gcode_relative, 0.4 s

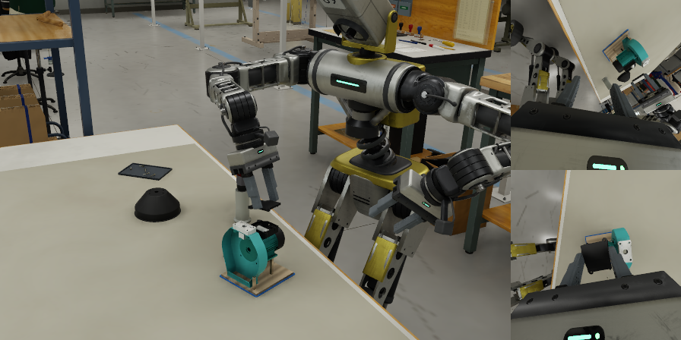R 493 95 188, -3 36 -93, 99 12 1, 46. L 383 337 196, 9 -70 -71, 64 -51 58, 56. Base. Camera 1278 920 724, -62 -68 -38, -74 67 1

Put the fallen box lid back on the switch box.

T1 G91 G1 X4.1 Y-0.8 Z-8.9 A-4.9 B0.1 C-3.1 S40.1
